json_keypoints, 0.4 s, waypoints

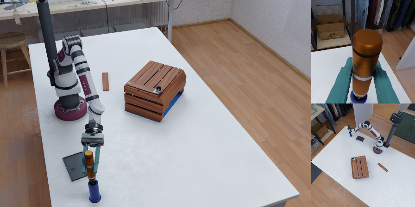R -5 -612 189, -32 -83 -47, -93 36 0, 31. Camera -82 -1475 1144, 28 74 -61, 94 -35 2
{"arm": {"points": [32.5, -513.2, 245.6, 18.3, -621.3, 189.3, -29.2, -603.2, 189.5]}}

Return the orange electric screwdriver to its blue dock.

{"arm": {"points": [31.8, -512.4, 237.0, 4.2, -615.2, 180.7, -15.6, -607.7, 180.7]}}
